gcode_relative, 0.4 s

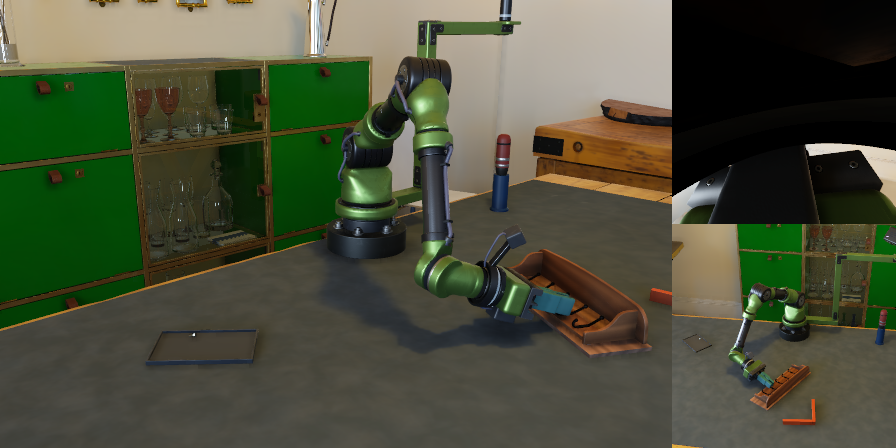R 477 -47 34, 48 82 -31, -87 50 -1, 6. Camera 920 -933 443, -71 65 -29, 68 74 0

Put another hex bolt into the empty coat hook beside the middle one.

G91 G1 X0.0 Y0.0 Z0.0 A0.0 B0.0 C0.0 S23.2
